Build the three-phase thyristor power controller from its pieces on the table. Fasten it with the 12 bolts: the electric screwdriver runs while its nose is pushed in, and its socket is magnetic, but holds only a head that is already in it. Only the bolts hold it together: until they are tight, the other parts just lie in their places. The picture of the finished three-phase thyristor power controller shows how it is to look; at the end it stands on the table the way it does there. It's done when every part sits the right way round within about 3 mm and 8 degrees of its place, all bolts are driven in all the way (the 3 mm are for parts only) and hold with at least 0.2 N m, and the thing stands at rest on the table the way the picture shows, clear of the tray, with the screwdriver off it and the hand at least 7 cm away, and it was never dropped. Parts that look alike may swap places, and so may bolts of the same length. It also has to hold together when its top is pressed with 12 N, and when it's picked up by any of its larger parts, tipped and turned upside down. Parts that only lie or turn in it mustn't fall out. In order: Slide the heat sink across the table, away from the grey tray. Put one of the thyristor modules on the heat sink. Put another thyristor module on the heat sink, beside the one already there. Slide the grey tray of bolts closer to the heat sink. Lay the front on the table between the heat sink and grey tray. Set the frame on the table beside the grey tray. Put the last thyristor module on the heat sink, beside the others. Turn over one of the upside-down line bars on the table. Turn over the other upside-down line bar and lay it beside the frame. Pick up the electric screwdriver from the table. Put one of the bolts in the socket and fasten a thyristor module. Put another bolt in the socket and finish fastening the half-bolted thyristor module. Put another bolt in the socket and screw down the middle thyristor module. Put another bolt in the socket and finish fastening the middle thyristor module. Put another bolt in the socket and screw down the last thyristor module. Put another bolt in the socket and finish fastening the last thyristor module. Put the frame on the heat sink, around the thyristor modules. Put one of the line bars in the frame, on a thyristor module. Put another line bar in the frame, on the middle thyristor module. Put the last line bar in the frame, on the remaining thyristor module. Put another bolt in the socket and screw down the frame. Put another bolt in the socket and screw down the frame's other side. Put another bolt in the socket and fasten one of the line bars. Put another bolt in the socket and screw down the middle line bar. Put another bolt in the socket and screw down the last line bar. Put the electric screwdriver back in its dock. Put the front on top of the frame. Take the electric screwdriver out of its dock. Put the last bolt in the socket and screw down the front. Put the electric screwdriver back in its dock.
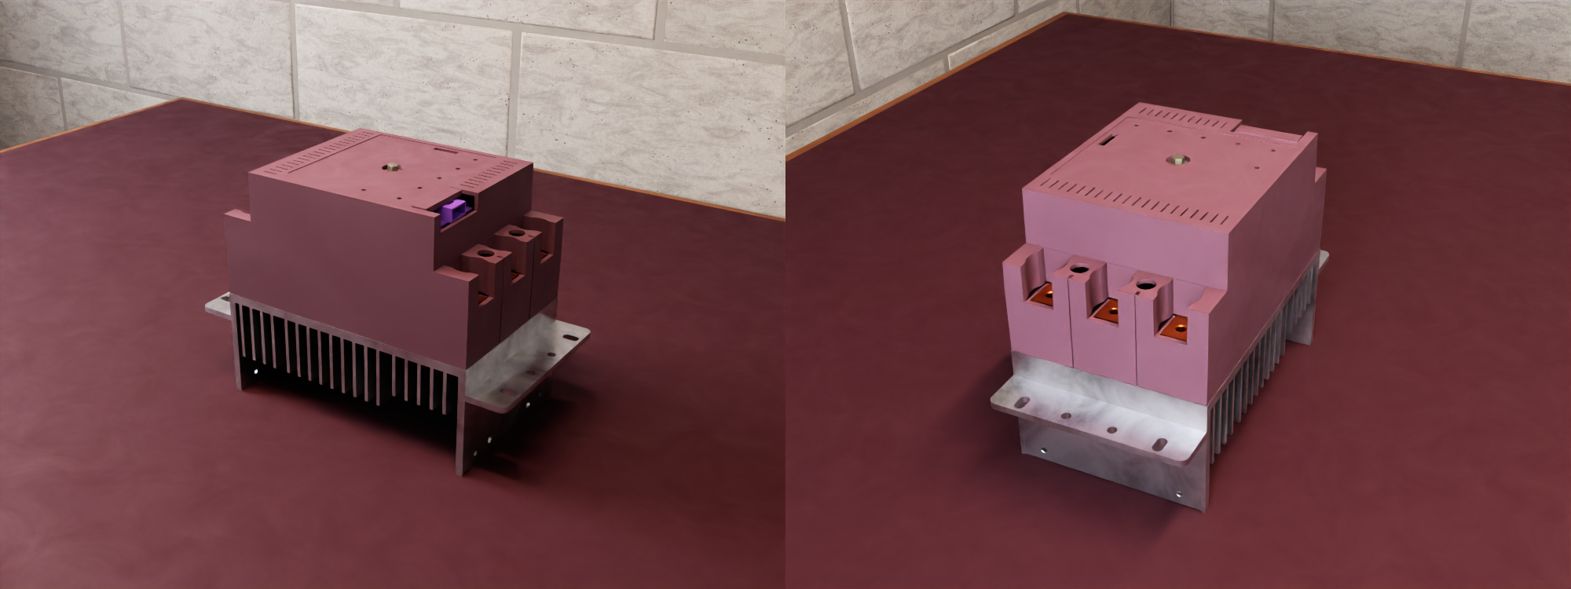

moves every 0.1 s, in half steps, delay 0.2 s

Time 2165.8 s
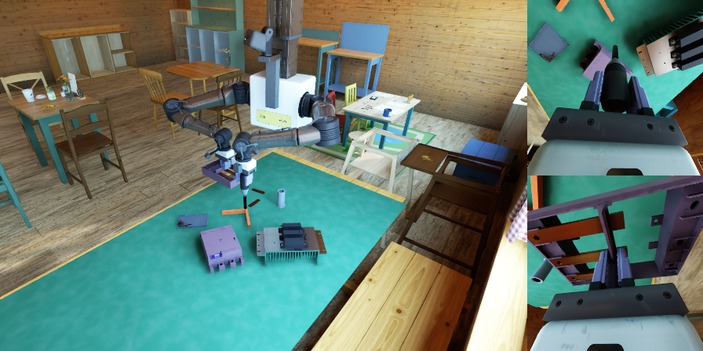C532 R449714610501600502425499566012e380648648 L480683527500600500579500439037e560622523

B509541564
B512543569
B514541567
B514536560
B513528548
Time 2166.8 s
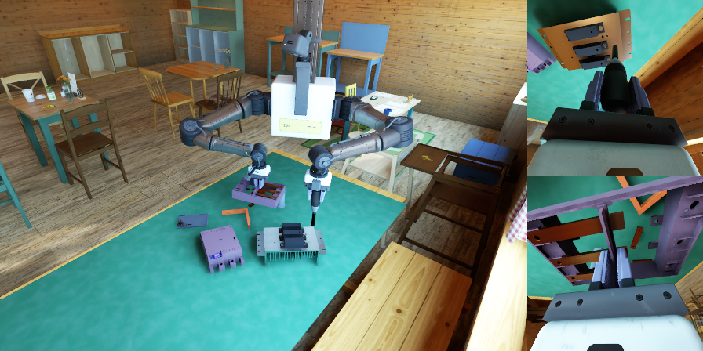C532 R495714565500600502407500536012e416648578 L552683498500600500595500469037e628622522

hold
hold
hold
hold
hold
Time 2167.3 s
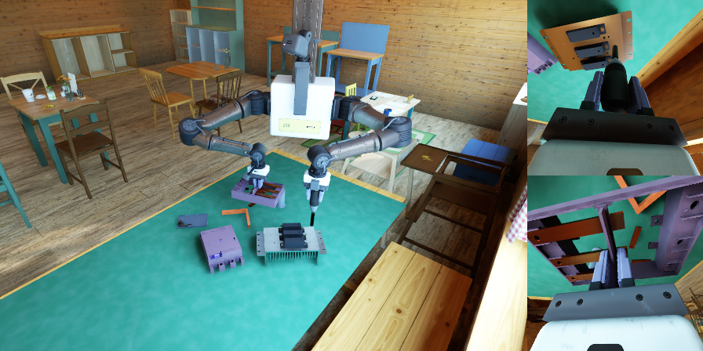C532 R494714566500600502407500537012e415648579 L550683499500600500595500469037e627622522

hold
hold
hold
hold
hold
hold
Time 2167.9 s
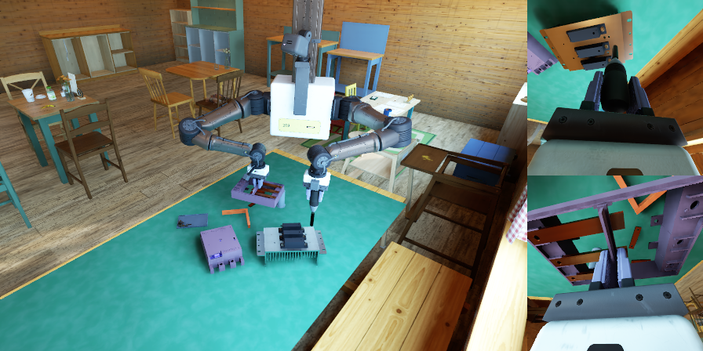C532 R493714566500600502407500537012e415648579 L550683499500600500595500469037e627622522

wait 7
R503488490500510500500 L504498498500498500500
R509474474500524500500 L512498495500496500500
R519462456499542502500 L523498491500494500500
R527456442499556502500 L530498489500492500500
R532458436500566500500 L536498488500492500500
R532460433498570499500 L539496491500492500500
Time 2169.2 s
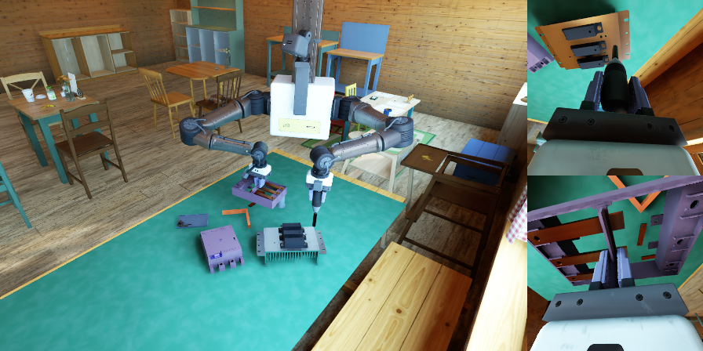C532 R496709560500600502418499557012e417646576 L553683497500600500596500472037e629622522

R531464435497570500500 L537496489500492500500
R531468435499570502500 L536496488500492500500
R534474434500570500500e539492462 L536498488498492499500
R535476436500570500500 L536498488498492499500e527494512
R534480437499570502500 L536498491500490500500
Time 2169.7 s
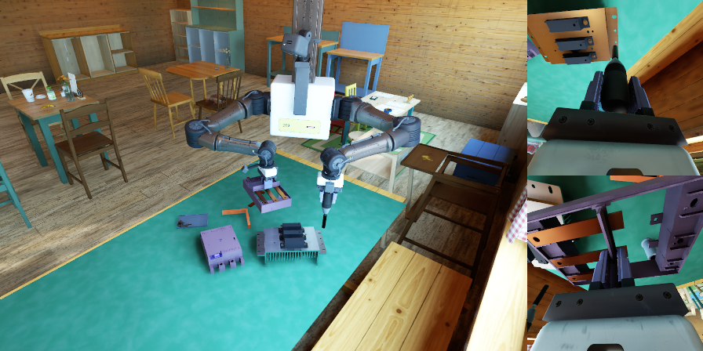C532 R505700543500600501468499595012e425645567 L563683495500600501598500479037e637623525

R532482436499570502500 L537496489500490500500
R530486436498570499500 L537496489500492500500
R530492436498568499500 L536496488500492500500
R530496436499568502500 L533496488499492502500
R532498436499570502500e550502471 L536498488500492500500
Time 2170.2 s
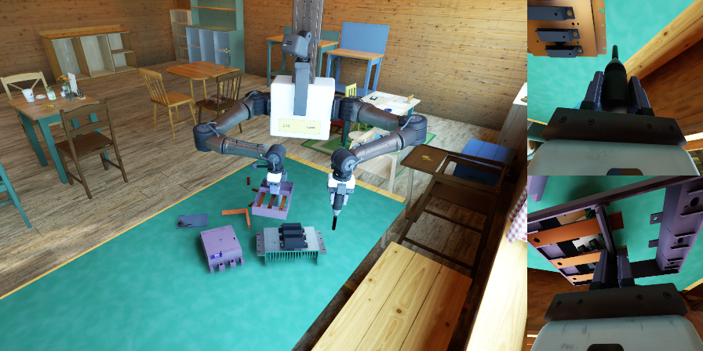C532 R513696526501600501532499595012e436645558 L573683492500600500599500487037e644622528

R534502434500570500500 L537498489500492500500
R531508435498570499500 L536496488500490500500
R530512436497570500500 L535496490500490500500
R530514439499570502500e555508478 L535496490500492500500
R531520437500568500500 L536498491500492500500e521494512
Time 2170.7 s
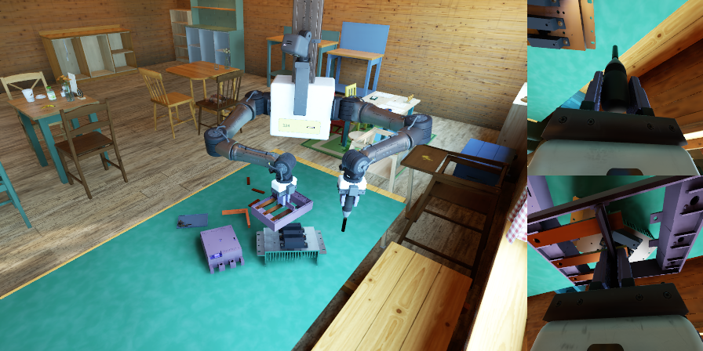C532 R521698509500600500582500557012e449647551 L582683489500600500600500496037e650623531

R531528437498566499500 L537498489500492500500
R525536451497552500500 L532498490500492500500
R515544473499530502500 L528500492500494500500
R505532491 L517496496
R500512497500502500500
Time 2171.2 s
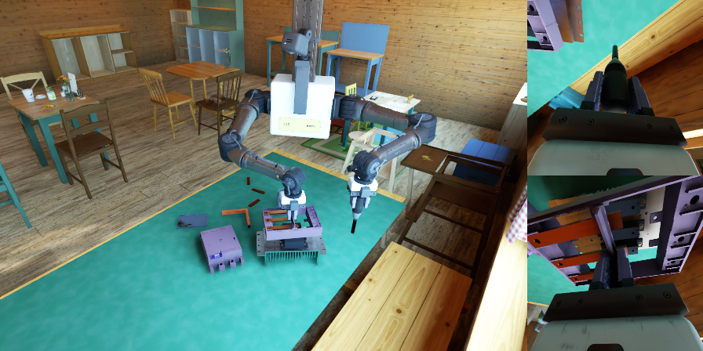C532 R528706495500600499600500505012e464651546 L591683487500600500600500503037e656623534

R500498497
hold
hold
hold
hold
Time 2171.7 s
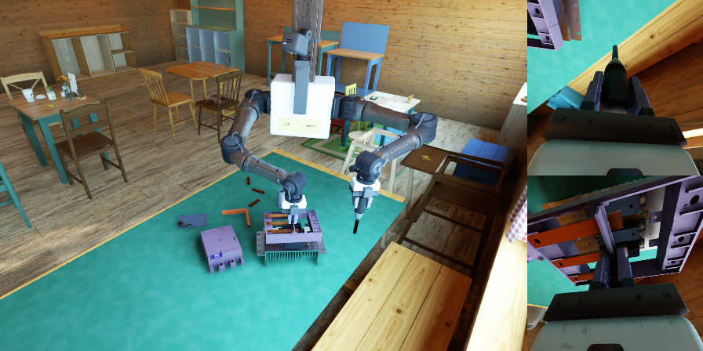C532 R529709494500600499600500502012e467653546 L592683487500600500600500503037e657623535

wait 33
R498502499
R498516499498502499500
R500530500497504500500
R500534500497506500500
R501530498
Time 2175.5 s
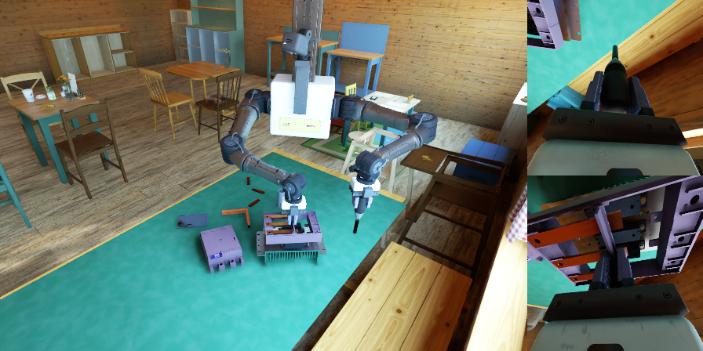C532 R529710494500600499600500502012e466654547 L592683487500600500600500503037e657623535

R498526496498504499500 L500498497
R498518496
R500510497
R501506498
R501506498
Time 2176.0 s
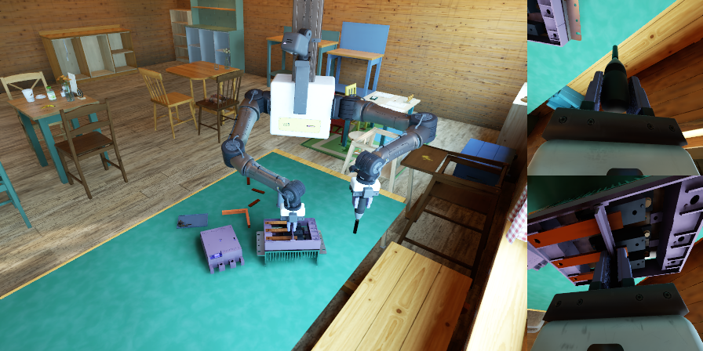C532 R528719494500600497600500498012e467659548 L592683487500600500600500503037e657623535

R500504500
hold
hold
hold
hold
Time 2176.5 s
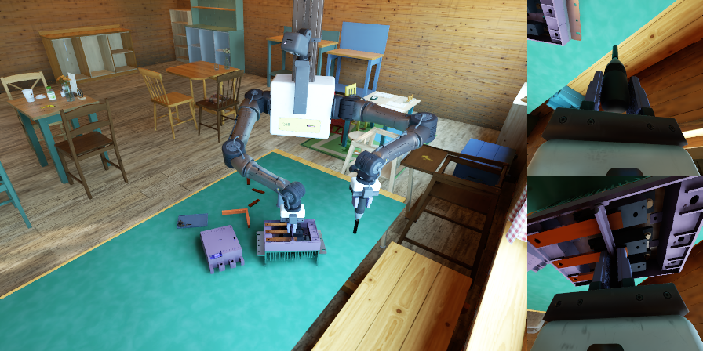C532 R528721494500600497600500498012e468660548 L592683487500600500600500503037e657623535

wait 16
R498502499500500500529
hold
hold
hold
R501502498
hold
hold
hold
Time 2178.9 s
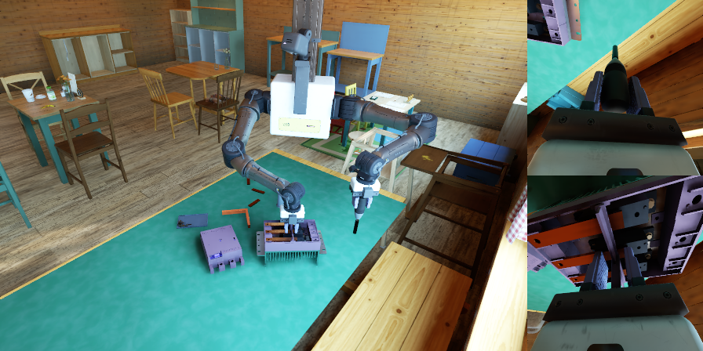C532 R528722494500600497600500498034e468660548 L592683487500600500600500503037e657623535

R500498500
R500494500
R500488500
R500480500
R500474500
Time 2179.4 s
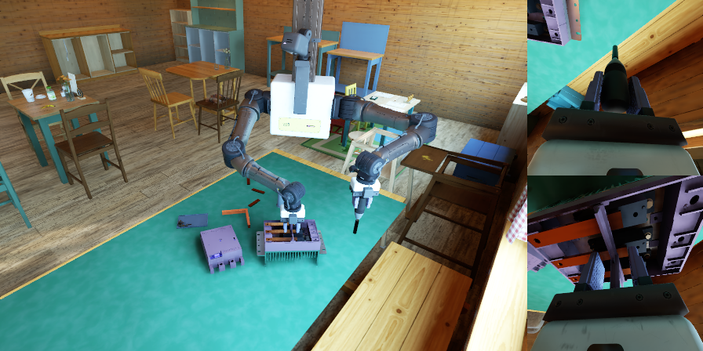C532 R528721494500600497600500498041e468660548 L592683487500600500600500503037e657623535

R500456500
R500436500e488462493
R500428497
R500438497
R501460498500500500500
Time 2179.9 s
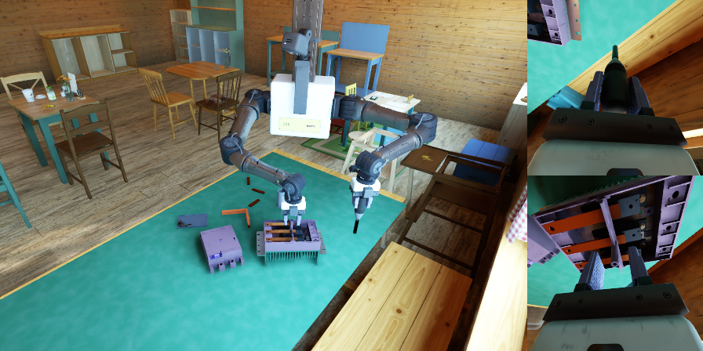C532 R528709494500600497600500498041e466655547 L592683487500600500600500503037e657623535

hold
R500498500
hold
hold
hold
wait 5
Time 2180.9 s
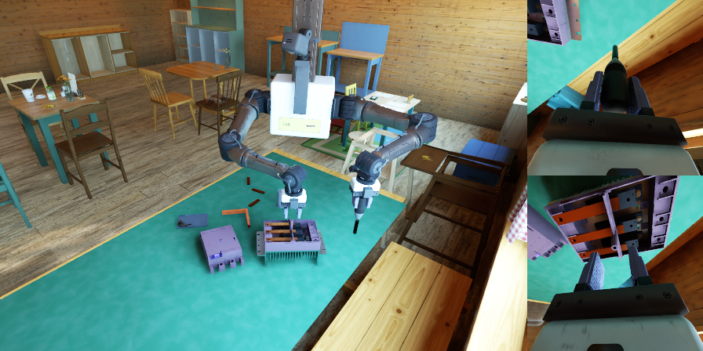C532 R528702494500600497600500498041e465650546 L592683487500600500600500503037e657623535

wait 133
R500482500 L500480500
R500444500 L500444500500498500500
R501430498 L500428500
R500456497 L500454500
R500490500
hold
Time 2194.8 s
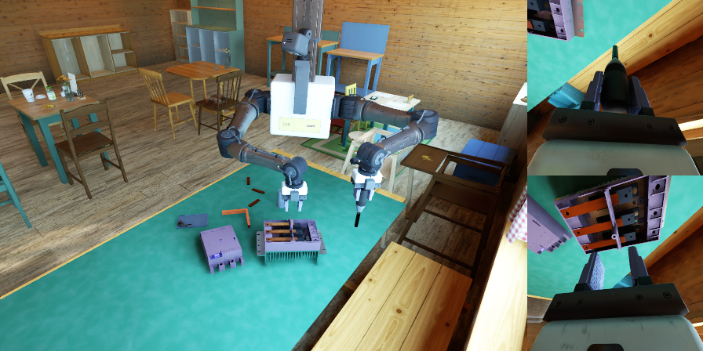C532 R529692494500600497600500498041e464646545 L592673487500600500600500504037e657620536

hold
L500498497
B497496494
B491485479
B484472461
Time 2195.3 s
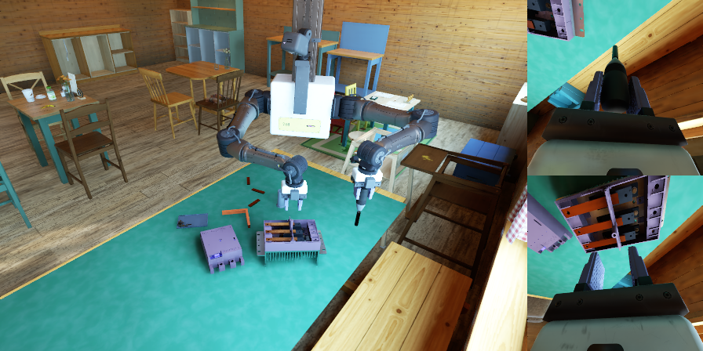C532 R528692494500600497600500498041e464645545 L592673487500600500600500504037e658619536

B480462448
B481461448
R500500500 B485468458
L508496496498500499500 B492482476
hold
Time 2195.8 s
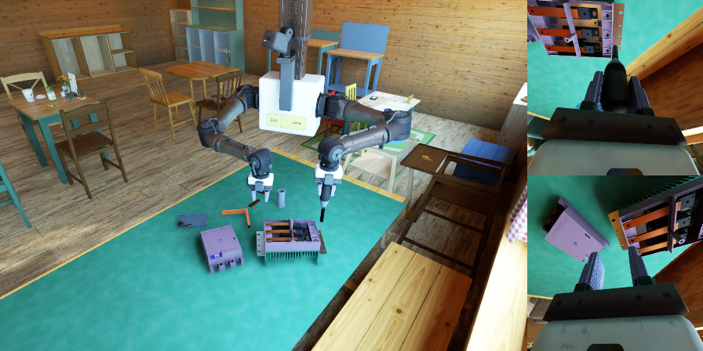C532 R493692511499600497599500483041e440645568 L555673494500600500599500489037e631619532

hold
hold
hold
hold
hold
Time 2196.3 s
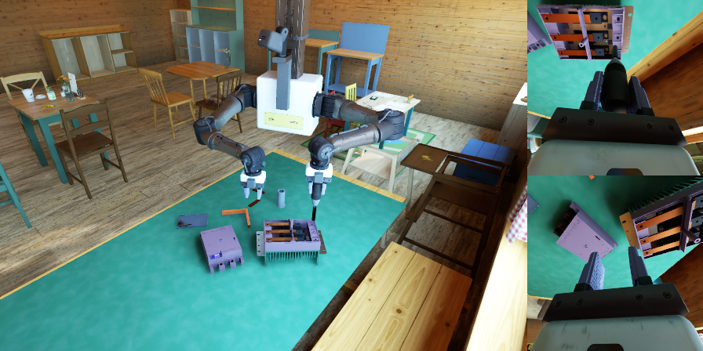C532 R489692513500600497598500481041e434645575 L550673495500600500599500486037e623619532

hold
hold
hold
hold
hold
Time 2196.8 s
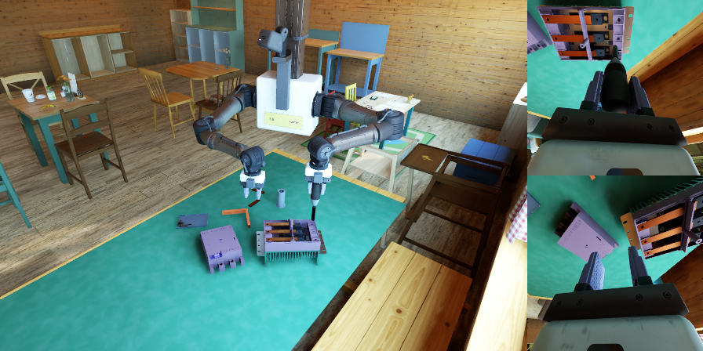C532 R488692513500600497598500480041e434645575 L550673495500600500599500486037e623619532

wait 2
R500500500500498500488
R501506511500488500500
R500516526500472500500
R497530547502452501500
R496540561502438501500
R498546568502432501500
R499546567502430501500e467516524
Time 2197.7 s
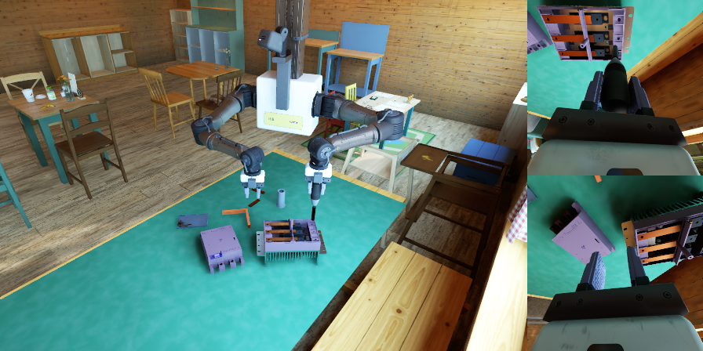C532 R488695519500600497600500500032e430647578 L550673495500600500599500486037e623619532

R499546567502428501500
R498546566500430500500
R498546566500430500500
R498546566502430501500
R498546568502430501500e478510521
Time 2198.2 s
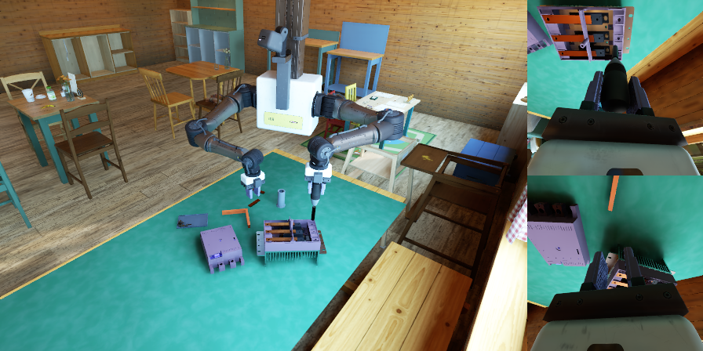C532 R488707536500600498580501560029e421652585 L550673495500600500599500486037e623619532

R498546568502428501500
R497546570502428501500
R497546570502430501500
R499546570501430498500
R498544568501430498500
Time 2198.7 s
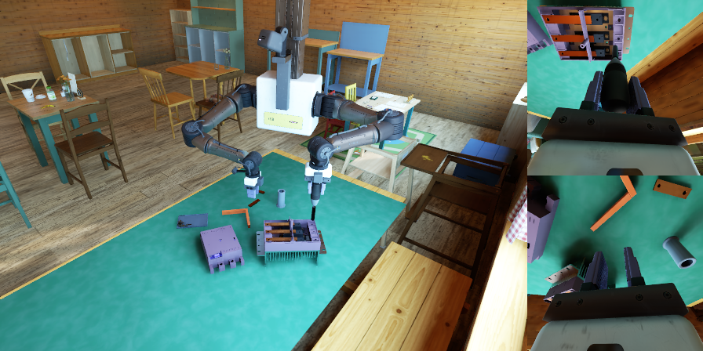C532 R487720555500600499527501596029e415656590 L550673495500600500599500486037e623619532

R496544567500430500500e490506512
R496544567500430500500
R498546566500430500500
R499546564502430501500
R499538554502440501500
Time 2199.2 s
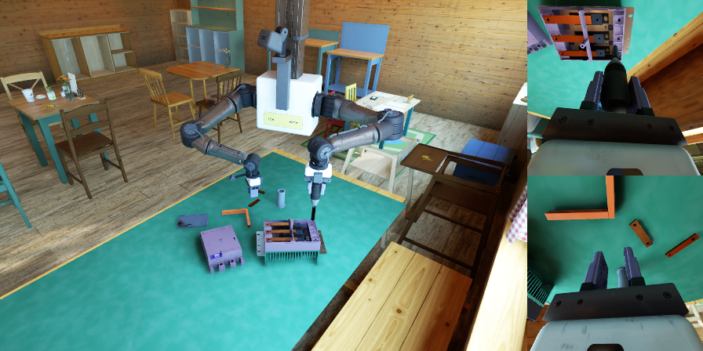C532 R487730571501600500470501596029e412659595 L550673495500600500599500486037e623619532

R497530541501452498500
R496516523501472498500
R498506509
hold
hold
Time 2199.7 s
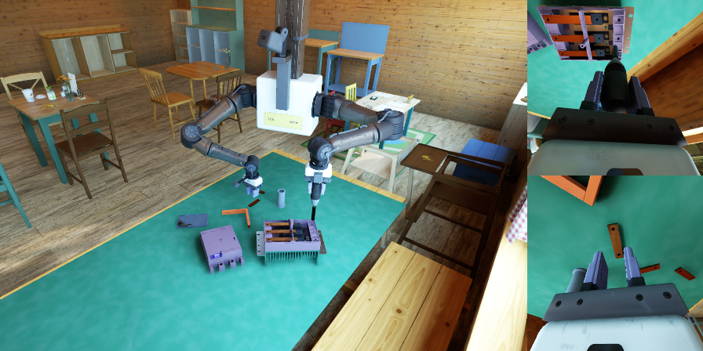C532 R486741585501600501426500567029e411661596 L550673495500600500599500486037e623619532

hold
hold
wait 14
R500502500
R500514500
R502530501
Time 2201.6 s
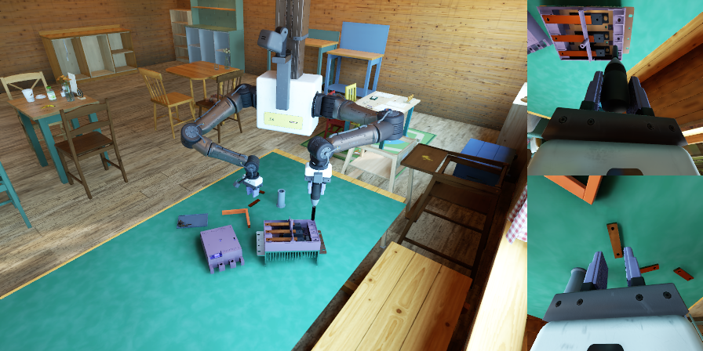C532 R486741586501600501425500566029e411661596 L550673495500600500599500486037e623619532

R502546501
R503552500
R502546501
R500534500
R500526500
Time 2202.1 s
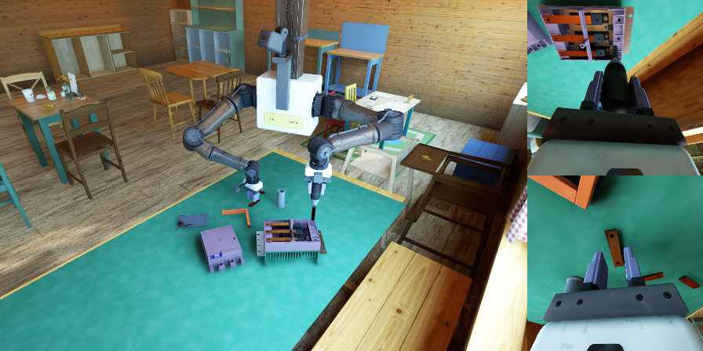C532 R486748586501600501425500566029e414666597 L550673495500600500599500486037e622619532

R500520500
R500512500
hold
hold
R500500500500500500472
